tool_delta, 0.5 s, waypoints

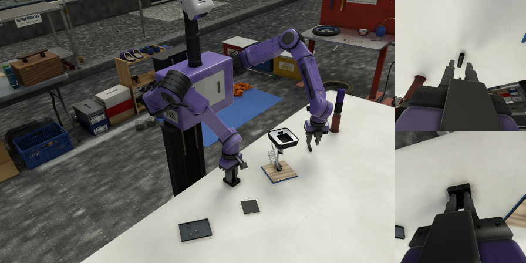R 65 921 1015, 0 100 1, 76 -1 65, 20. L 458 881 1185, 1 97 23, -100 -1 7, 28. Base. Camera 1700, -5 55 83, 100 9 0

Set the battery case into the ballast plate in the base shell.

R500500498500499500490 L500500500500501502500 B500500501
